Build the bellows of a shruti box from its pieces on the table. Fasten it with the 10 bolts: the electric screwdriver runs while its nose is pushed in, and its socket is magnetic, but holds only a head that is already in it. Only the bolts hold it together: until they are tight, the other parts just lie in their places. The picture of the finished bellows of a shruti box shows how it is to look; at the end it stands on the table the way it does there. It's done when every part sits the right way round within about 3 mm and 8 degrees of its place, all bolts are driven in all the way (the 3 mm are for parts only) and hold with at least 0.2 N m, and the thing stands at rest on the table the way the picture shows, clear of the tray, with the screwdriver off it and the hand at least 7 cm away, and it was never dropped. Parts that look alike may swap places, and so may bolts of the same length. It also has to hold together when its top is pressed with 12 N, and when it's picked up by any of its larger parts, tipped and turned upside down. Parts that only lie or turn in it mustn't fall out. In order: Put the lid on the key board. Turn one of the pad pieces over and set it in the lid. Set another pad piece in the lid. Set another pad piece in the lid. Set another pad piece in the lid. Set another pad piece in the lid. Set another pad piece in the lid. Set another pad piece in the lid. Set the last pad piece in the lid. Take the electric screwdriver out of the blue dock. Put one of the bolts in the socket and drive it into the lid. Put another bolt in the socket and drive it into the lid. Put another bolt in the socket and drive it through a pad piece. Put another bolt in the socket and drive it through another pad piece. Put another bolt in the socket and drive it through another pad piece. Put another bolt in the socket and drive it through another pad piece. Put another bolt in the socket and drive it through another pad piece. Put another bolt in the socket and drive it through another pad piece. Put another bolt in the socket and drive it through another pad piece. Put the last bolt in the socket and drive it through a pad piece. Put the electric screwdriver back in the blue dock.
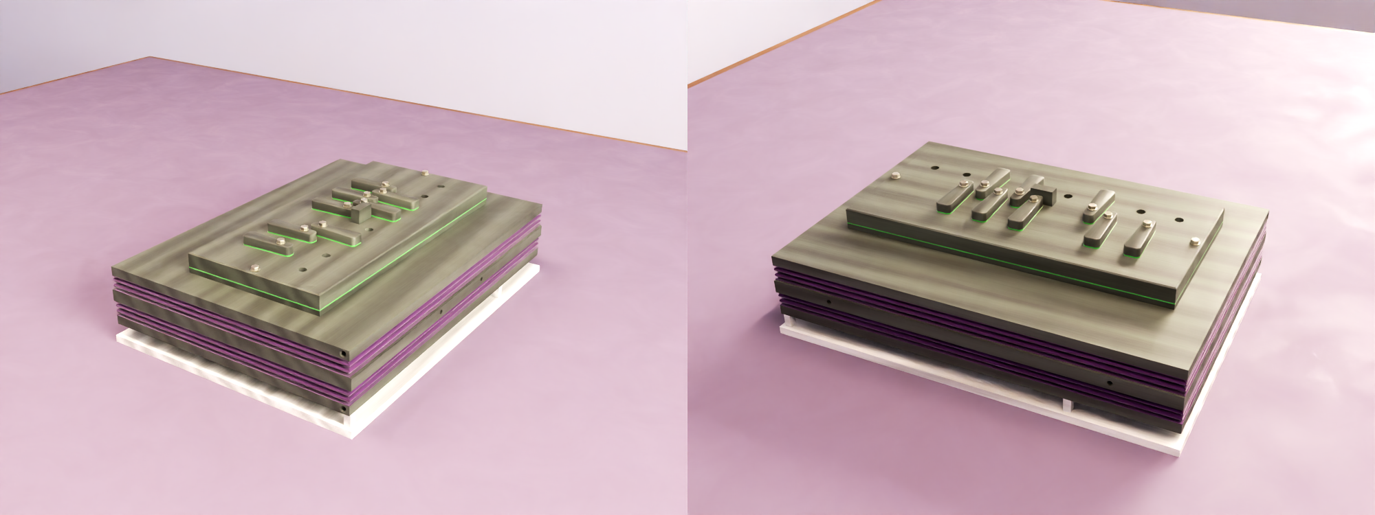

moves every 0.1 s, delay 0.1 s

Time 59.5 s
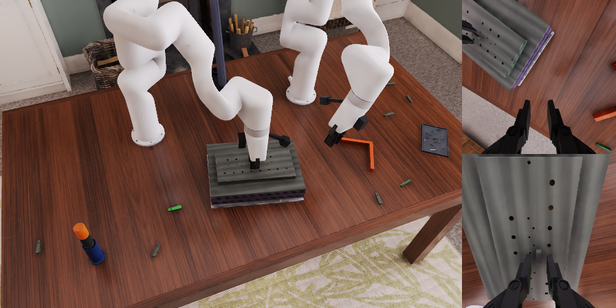C550 R515746448500600500512500401023e433636492 L579731458471595489571529564026e579634563

R464484484500497500500
R457488482501497500500
R453494478501497501500
R451499478500496501500
R451506479500496501503
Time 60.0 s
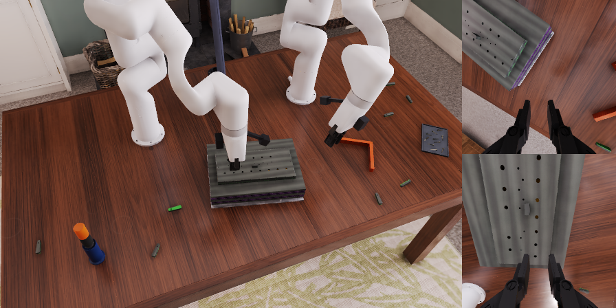C550 R497738439500600500517500401028e420634499 L579731458471595489571529564026e579634563

R451510479500497500500
R452514480500497500500
R453516479500497500495
R454520480500496500500
R454525480500497500500
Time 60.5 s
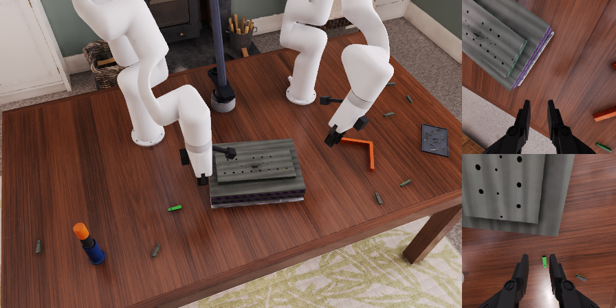C550 R472743427500600500523500403031e414633502 L579731458471595489571529564026e579634563

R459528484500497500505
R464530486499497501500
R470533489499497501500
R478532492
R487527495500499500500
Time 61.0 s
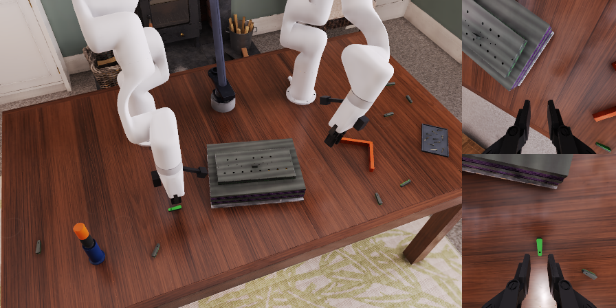C550 R452758419500600500529500404026e418634494 L579731458471595489571529564026e579634563

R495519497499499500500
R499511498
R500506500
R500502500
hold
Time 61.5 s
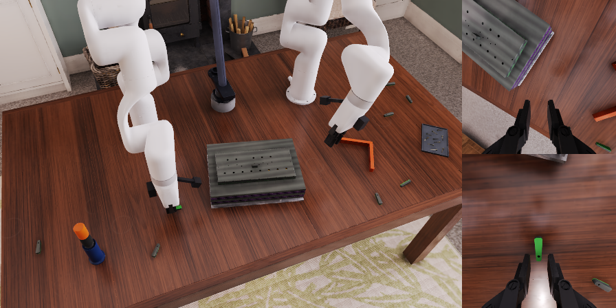C550 R448767417500600500530500405026e422635488 L579731458471595489571529564026e579634563

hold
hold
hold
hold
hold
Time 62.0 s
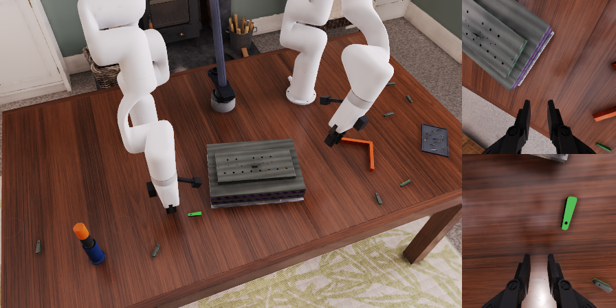C550 R448767417500600500530500405026e422635488 L579731458471595489571529564026e579634563

hold
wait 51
R500497500
R501493500
R508487497500502500500
R519482494500504500500
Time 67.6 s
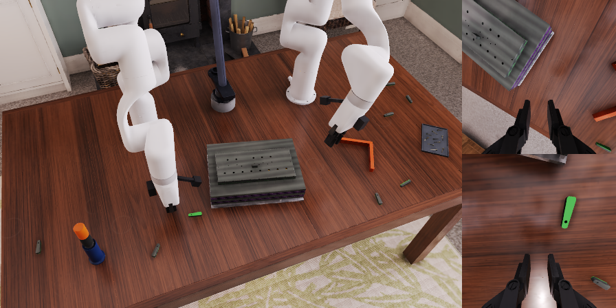C550 R448765417500600500530500405026e422635489 L579731458471595489571529564026e579634563

R530489490500506500500
R535506488501508500500
R531518492501507500500
R521517494500504500500
R509511497500502500500
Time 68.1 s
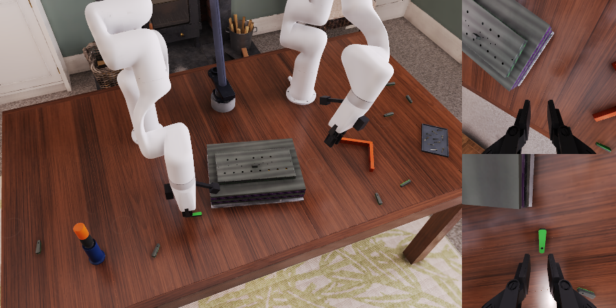C550 R463766413500600500519501402026e428636484 L579731458471595489571529564026e579634563

hold
hold
R500500500
hold
hold
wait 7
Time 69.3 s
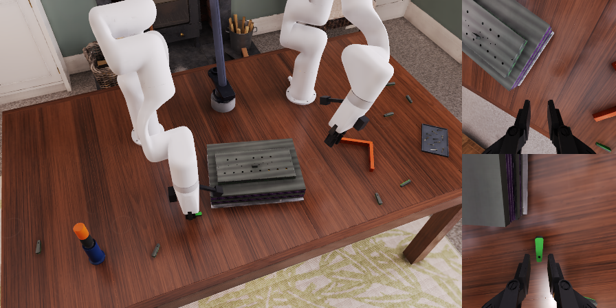C550 R465768412500600501518501402026e430638481 L579731458471595489571529564026e579634563

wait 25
R500501500
R500502499499501500500
R500504500
R500506500
R500507501
R500506500
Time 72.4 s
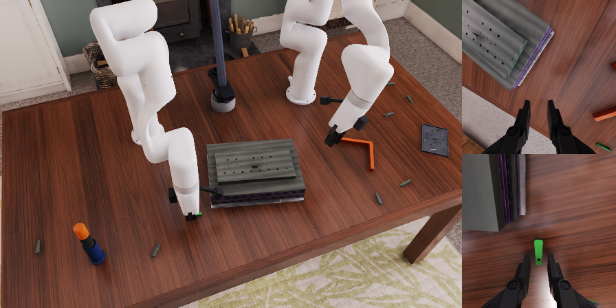C550 R465769412500600500517500401026e431638481 L579731458471595489571529564026e579634563

R500504500
R500504500
R500504500
R500504500
R500500500
